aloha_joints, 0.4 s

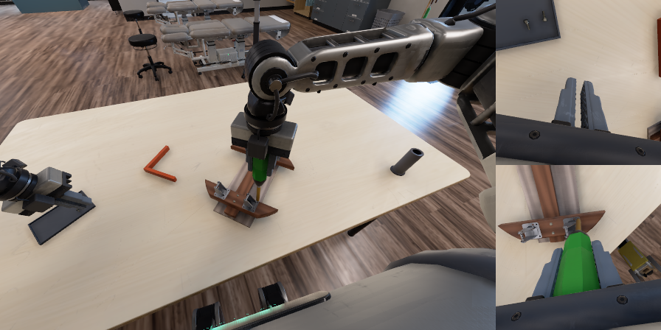R joints 99 39 -97 122 -85 85 116, 351 -113 210, 0 0 -100, -57 -82 0, 33. L joints 48 67 -59 90 -91 69 33, 456 357 81, 13 -28 -95, 28 -91 31, 8. Torso joints 413. Base. Head -15 50. Camera 114 -20 521, 62 -17 -77, -26 -97 0
[0.835, 1.176, -1.025, 1.563, -1.590, 1.211, 0.572, 0.07, 1.722, 0.683, -1.691, 2.122, -1.483, 1.491, 2.033, 0.30, 0.413, 0.000, 0.000, 0.000, -0.262, 0.874]

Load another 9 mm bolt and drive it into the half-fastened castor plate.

[0.949, 1.037, -1.097, 1.331, -1.817, 1.395, 0.856, 0.08, 1.723, 0.683, -1.689, 2.122, -1.481, 1.492, 2.034, 0.21, 0.413, 0.000, 0.000, 0.000, -0.262, 0.874]
